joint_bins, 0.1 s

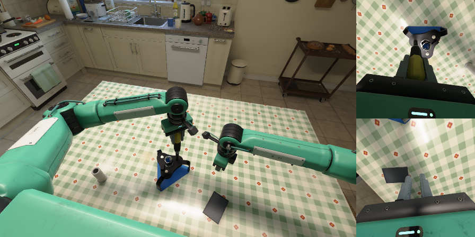R joints 68 31 -93 109 -112 83 6, 483 -76 172, -1 1 -100, 96 -27 -1, 19. L joints 65 35 -73 112 72 -99 -67, 507 117 272, -1 -1 -100, -63 77 0, 29. Torso joints 768. Head 14 46. Camera 134 20 800, 67 17 -72, 24 -97 0

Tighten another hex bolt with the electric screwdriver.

128 128 128 128 128 128 128 45 128 128 128 128 128 128 128 0 128 128 128
